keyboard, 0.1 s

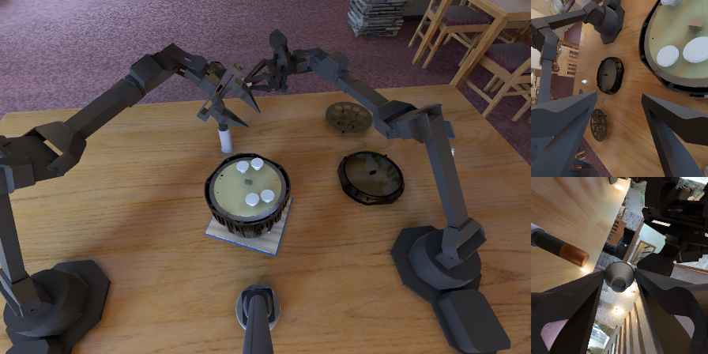R -48 390 605, -94 16 -29, -1 -88 -48, 31. L -37 392 466, 77 61 -18, -64 75 -19, 46. Head -6 54. Camera 659, 0 81 59, 100 0 0

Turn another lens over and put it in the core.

R> d1 r18 w2 k1 e1 j4 x2 L> a5 r10 w13 k4 q5 l3
